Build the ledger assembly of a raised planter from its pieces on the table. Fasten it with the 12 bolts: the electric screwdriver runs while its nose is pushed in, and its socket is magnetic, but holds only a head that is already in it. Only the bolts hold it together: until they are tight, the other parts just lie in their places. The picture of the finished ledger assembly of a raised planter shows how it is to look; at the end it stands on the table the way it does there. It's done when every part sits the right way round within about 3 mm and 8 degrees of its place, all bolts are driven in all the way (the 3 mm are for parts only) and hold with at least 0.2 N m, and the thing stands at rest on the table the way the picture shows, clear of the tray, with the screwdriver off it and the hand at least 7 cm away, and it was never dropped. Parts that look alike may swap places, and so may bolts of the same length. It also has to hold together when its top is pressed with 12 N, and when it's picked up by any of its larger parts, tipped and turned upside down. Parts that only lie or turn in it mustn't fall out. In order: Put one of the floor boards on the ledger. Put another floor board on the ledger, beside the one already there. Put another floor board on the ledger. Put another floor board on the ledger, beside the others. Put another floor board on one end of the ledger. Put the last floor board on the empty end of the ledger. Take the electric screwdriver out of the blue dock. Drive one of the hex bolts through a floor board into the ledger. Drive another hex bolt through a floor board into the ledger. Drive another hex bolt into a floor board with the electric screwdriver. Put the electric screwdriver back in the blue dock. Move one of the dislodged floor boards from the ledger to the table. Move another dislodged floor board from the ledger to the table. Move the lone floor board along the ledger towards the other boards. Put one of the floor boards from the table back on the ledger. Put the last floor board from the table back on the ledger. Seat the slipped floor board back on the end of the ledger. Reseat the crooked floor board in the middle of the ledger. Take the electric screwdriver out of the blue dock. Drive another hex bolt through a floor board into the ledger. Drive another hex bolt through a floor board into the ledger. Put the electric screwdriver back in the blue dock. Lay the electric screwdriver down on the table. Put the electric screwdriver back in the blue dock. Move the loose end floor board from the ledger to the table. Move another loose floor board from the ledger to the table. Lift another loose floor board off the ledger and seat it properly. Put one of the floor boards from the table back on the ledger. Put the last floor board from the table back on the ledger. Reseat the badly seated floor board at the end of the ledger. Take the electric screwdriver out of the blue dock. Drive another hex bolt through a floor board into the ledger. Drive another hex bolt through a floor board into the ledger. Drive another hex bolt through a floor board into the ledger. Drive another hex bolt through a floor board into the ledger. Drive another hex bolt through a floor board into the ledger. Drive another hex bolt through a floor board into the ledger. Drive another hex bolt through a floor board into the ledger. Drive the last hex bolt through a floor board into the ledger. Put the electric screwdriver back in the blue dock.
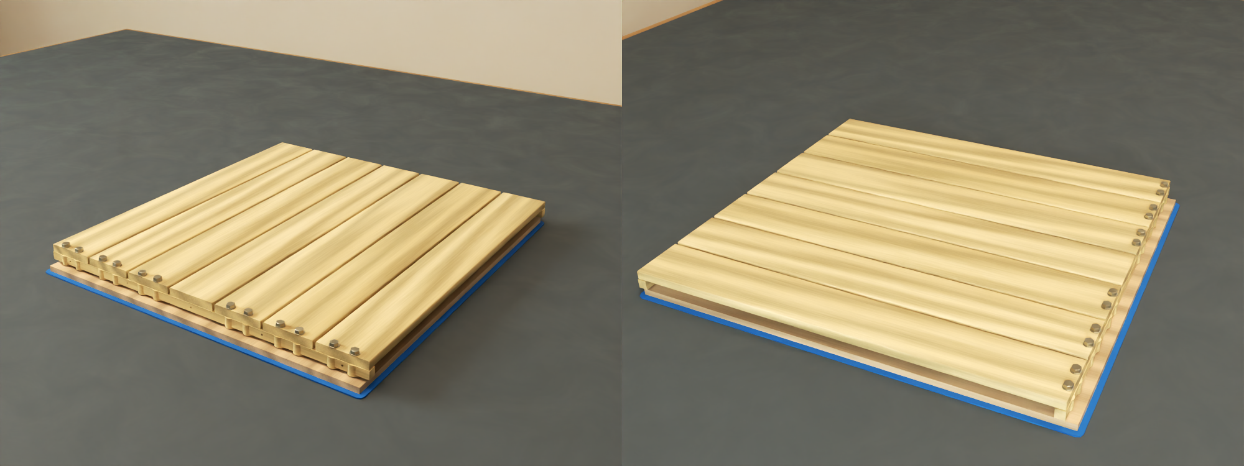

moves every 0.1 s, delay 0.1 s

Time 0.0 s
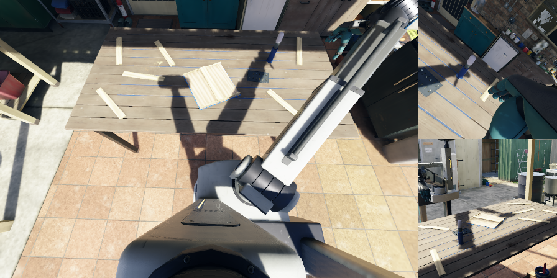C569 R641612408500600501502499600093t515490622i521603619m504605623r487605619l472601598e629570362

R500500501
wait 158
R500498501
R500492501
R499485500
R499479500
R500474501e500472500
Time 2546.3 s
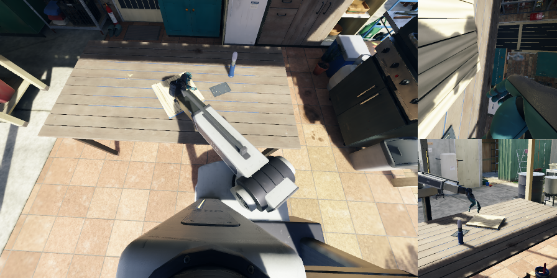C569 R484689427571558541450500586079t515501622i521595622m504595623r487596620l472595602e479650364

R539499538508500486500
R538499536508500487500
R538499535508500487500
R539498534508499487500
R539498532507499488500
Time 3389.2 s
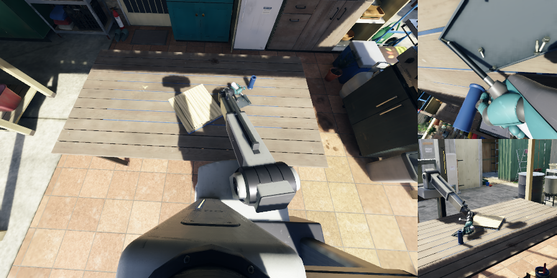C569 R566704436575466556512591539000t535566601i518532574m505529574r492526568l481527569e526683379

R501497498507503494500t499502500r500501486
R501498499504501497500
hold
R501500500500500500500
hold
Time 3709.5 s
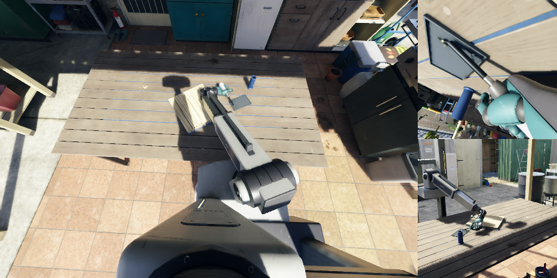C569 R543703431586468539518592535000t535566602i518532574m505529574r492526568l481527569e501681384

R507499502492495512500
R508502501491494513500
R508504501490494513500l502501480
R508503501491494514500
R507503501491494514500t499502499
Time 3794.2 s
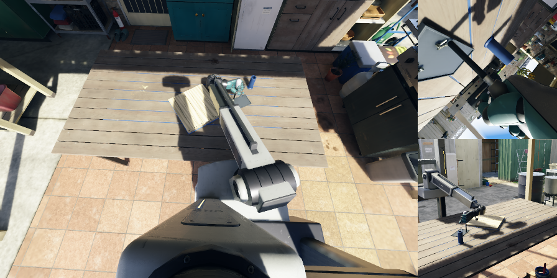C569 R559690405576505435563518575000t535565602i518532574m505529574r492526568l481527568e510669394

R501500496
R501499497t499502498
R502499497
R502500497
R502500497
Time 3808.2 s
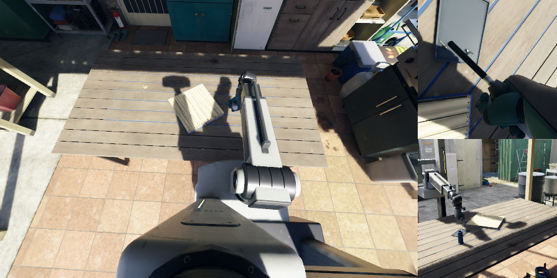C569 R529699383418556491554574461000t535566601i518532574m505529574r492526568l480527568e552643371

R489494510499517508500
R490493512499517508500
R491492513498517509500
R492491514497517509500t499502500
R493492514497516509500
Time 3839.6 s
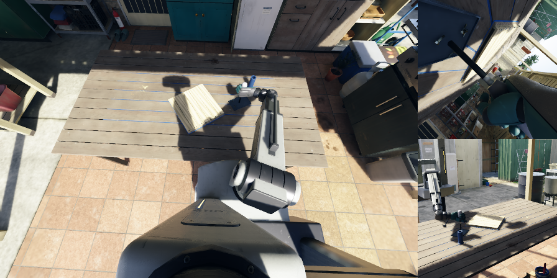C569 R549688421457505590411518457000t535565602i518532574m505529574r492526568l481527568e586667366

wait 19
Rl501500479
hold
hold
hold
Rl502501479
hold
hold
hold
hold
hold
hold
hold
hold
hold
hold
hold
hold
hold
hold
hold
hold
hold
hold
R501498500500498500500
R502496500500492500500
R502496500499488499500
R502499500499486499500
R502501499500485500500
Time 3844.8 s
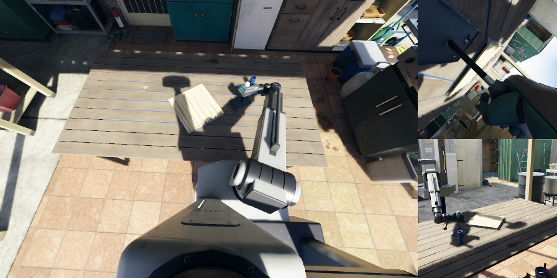C569 R549688419432505573429518432000t535565602i518532574m505529574r492526568l481527568e593668380

hold
Rt499503499
hold
hold
hold
hold
hold
hold
Rt499502498
hold
hold
hold
hold
hold
hold
Rt499502500
hold
hold
Rt498502499
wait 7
R501501500t499502498
R501503500
R501504501
R501505501
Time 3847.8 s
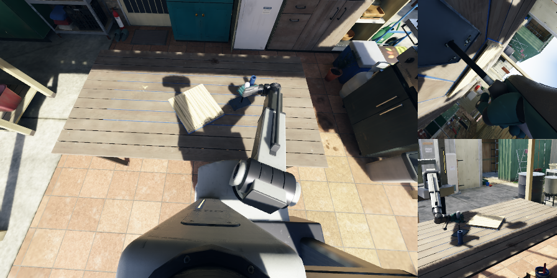C569 R549689419432505573429518432000t535566601i518532574m505529574r492526568l481527568e594669380

R501504500
R501502500
R500501501
R500501501
R500501501t499502500
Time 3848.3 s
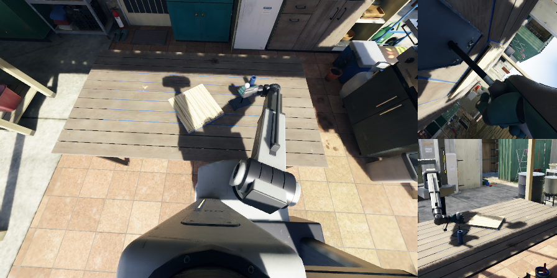C569 R549691419432505573429518432000t535566601i518532574m505529574r492526568l481527568e594670380

R501501501
R500501501
R500502501
Rr500501488
R500500500500500500500
hold
R500500501
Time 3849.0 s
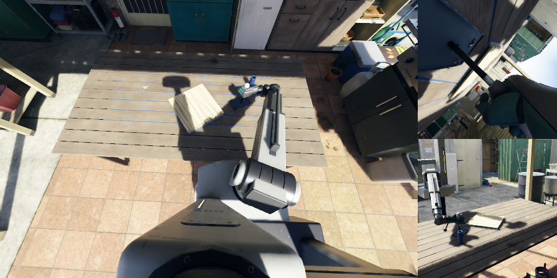C569 R549692420432505573429518432000t535565602i518532574m505529574r492526568l481527568e594671380

hold
Rt499502498
hold
hold
hold
hold
hold
hold
Rt498502499
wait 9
Rt499501500
hold
hold
hold
Rt499502499l501500479
hold
hold
hold
Rl502501479
hold
hold
hold
R501499501
hold
R499499500
R498499500
R498499501
R498499502
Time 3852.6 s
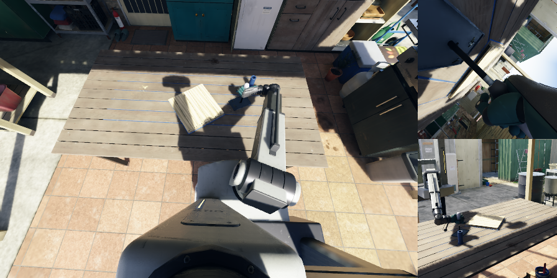C569 R549691420432505573429518432000t535565602i518532574m505529574r492526568l481527568e593670380

R498499502
R498499502t499503498
R498500501
R498500501
hold
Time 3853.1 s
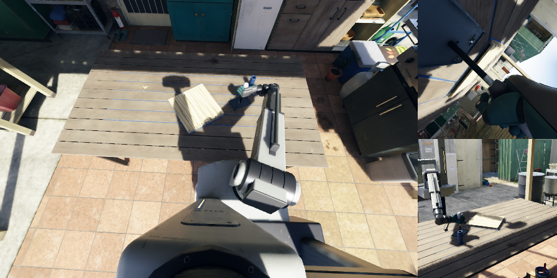C569 R547691420432504573429518432000t535566601i518532574m505529574r492526568l481527568e592670381

R499499501t499502499
R498500501
R498500501
R498500501
R498499501
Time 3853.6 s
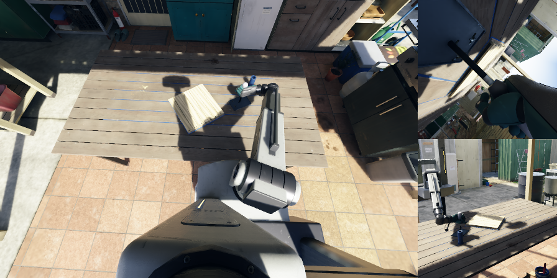C569 R546691421432505573429518432000t535566602i518532574m505529574r492526568l481527568e591670381

hold
R499500501
R498500501
hold
R499499500
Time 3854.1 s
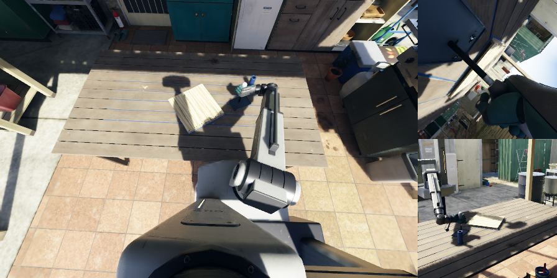C569 R545691421432505573429518432000t535566602i518532574m505529574r492526568l481527568e590670382

R499500500
R499500500r499501488
R499500500
R499499500
R499499501
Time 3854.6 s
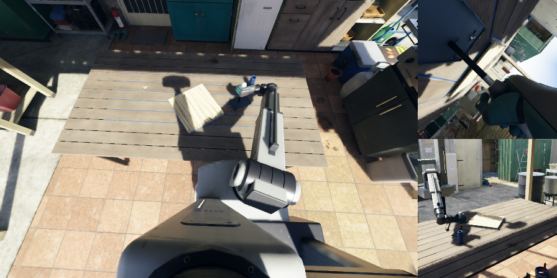C569 R545691421432505573429518432000t535565602i518532574m505529574r491526568l481527568e590670381

R499499501
Rr500501488
hold
hold
hold
Rt499501500
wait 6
Rt498502499
hold
hold
hold
Rt499502498
hold
hold
Rt499502499
hold
R500500500
R499500500
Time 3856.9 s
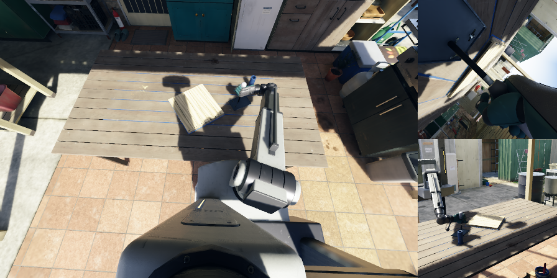C569 R544691421432505573429518432000t535565601i518532574m505529574r492526568l481527568e590670381

R498500500
hold
hold
hold
hold
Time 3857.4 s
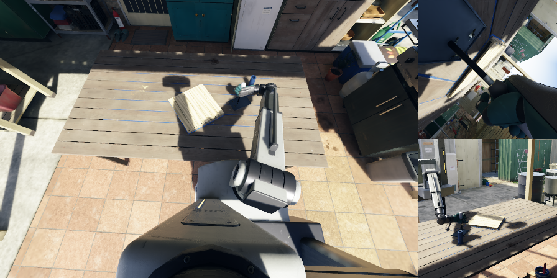C569 R544691421432504573429518432000t535565601i518532574m505529574r492526568l481527568e589670381

Rr500501488l502501479
hold
Rt499502500
hold
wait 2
Rt499502498
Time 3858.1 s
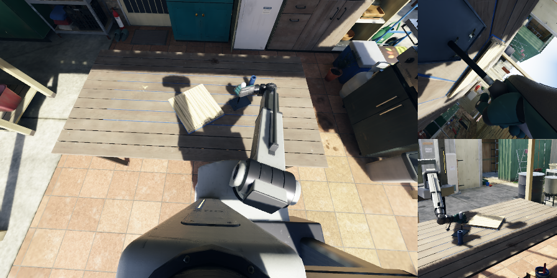C569 R544691421432505573429518432000t535565603i518532574m505529574r492526568l481528568e589670381

hold
Rt499503498
hold
hold
hold
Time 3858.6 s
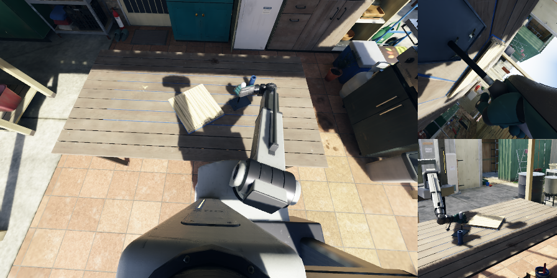C569 R544691421432505573429518432000t536566602i518532574m505529574r492526568l481528568e589670381

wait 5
Rt499502499
hold
Rl501500480
hold
hold
Rt498502499
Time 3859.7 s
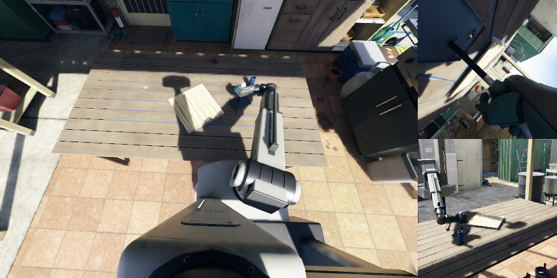C569 R544691421432505573429518432000t536565602i518532574m505529574r492526568l480527568e589670381

hold
hold
hold
Rl502501479
hold
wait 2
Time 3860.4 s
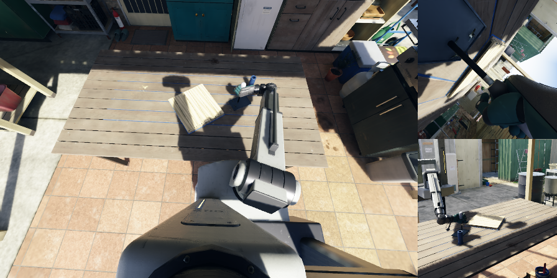C569 R544691421432505573429518432000t535565602i518532574m505529574r492526568l481527568e589670381

hold
hold
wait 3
Rt499501499
hold
hold
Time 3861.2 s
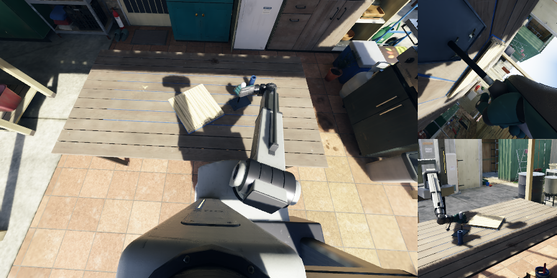C569 R544691421432505573429518432000t535565602i518532574m505529574r492526568l481527568e589670381

Rt499502499
R500499500r499501488
R501497501
R501494501
R500491500500499498500
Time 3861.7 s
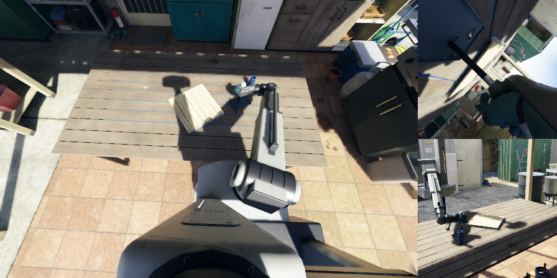C569 R544689421432505573429518432000t535565602i518532574m505529574r491526568l481527568e589669381

R497488497502498495500
R492487494505496492500
R488487490507494489500r500501488
R486488488509493487500
R485490487509492487500
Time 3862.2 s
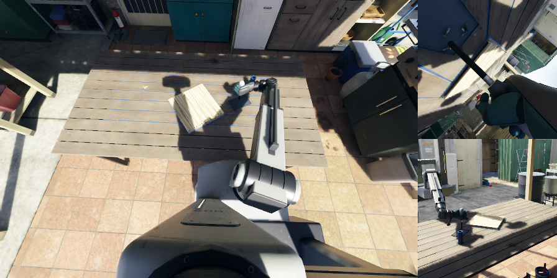C569 R539684417427508568439536430000t535565602i518532574m505529574r492526568l481527568e584658379

R485492486509491487500
R487493486509490487500
R489494486509490487500
R489496485509489487500
R490497485508489488500
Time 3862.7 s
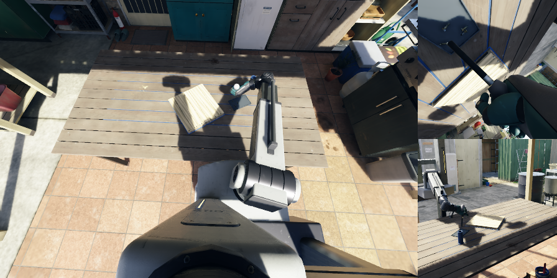C569 R531681408418515556464561430000t535565602i518532574m505529574r492526568l481527568e575647375

R492498484508488488500
R494500484508488488500
R496501485508488489500
R497502486508487489500
R499503485508487489500
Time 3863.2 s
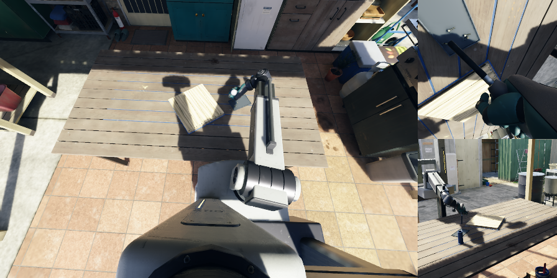C569 R528681399412525540493577437000t535565602i518532574m505529574r492526568l481527568e567640370

R501504484508486490500l501500480
R503505484507486490500
R504506485507486490500
R505507487506486490500
R506508488506485491500l502501480
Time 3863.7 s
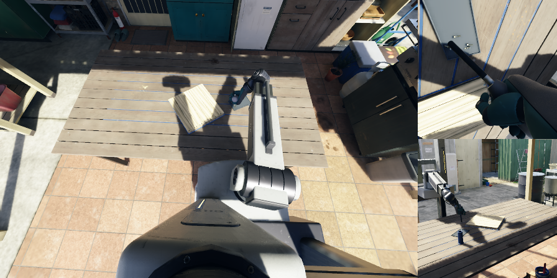C569 R529685390409537521523584451000t535565602i518532574m505529574r492526568l480527568e563637366

R508509489506484491500t499503499
R510510489506485491500
R511509489506485491500
R512508489505484491500r500501488
R514507490505484492500
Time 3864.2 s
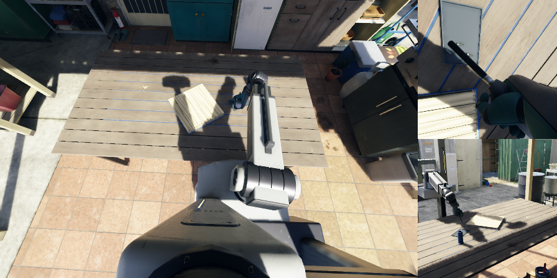C569 R535691382413550499548583472000t535565602i518532574m505529574r492526568l481527568e561637363

R515507492505483492500
R516507493504483492500
R517506493504483492500
R518505494504483492500
R518504496503483493500t499502498
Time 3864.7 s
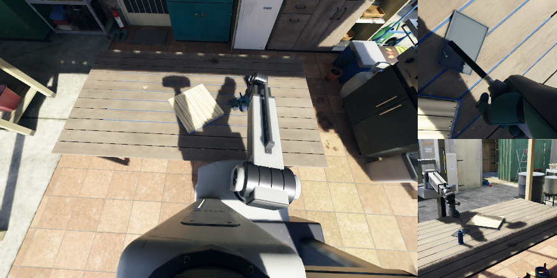C569 R545695377426563475565576499000t535565602i518532574m505529574r492526568l481527568e561637362

R517504498503483493500
R518503499503483493500
R519501500502483493500t499502499
R519501501502483493500
R519501503502483494500
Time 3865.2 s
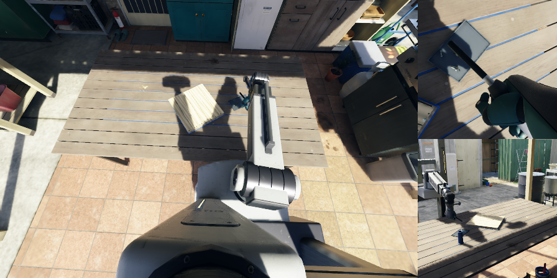C569 R555697376443571459569569522000t535566601i518532574m505529574r492526568l481527568e562636363

R519500505502482494500l502501479
R518499506501482494500
R517498506501482494500
R518497509501482494500
R518497511500482494500
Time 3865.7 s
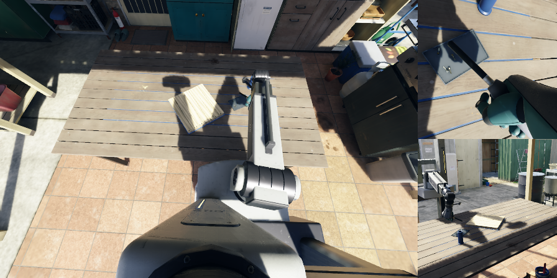C569 R567696379470577444563561549000t535566601i518532574m505529574r492526568l481528568e563635367

R517496512499483494500
R516495512500482494500t499501500
R515494513500482494500
R514494514499482495500
R513493516498482495500l501500480
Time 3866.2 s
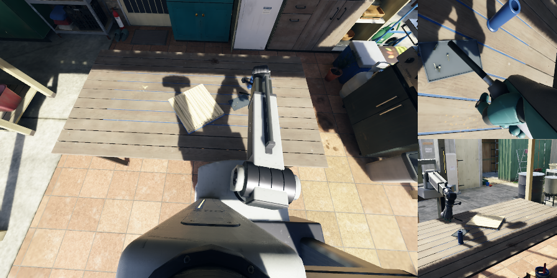C569 R576693386498577436549556566000t536565602i518532574m505529574r492526568l481528568e563634373

R512493517498482495500
R511494518498482495500
R510495519498482495500
R508494519498483495500
R507493519498483495500t498502499l502501480
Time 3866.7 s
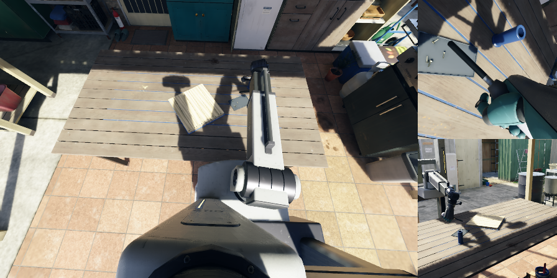C569 R582690395524573436532556576000t536565602i518532574m505529574r492526568l480527568e561633381

R506493519497482495500
R504494520497482495500
R502495520497483495500
R501495520496483495500
R500495521496482495500
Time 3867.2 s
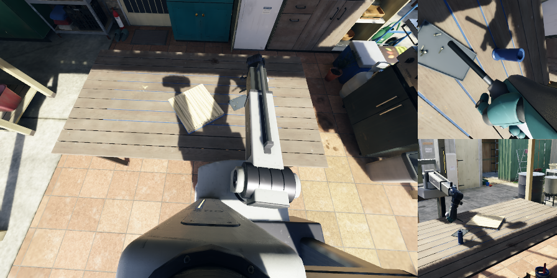C569 R584687406551565444511560579000t535565602i518532574m505529574r492526568l481527568e557633388

R498496521496483495500
R495496521495483495500t499502498
R493496520495483495500
R493496519495483495500
R492497518495483495500t499502499
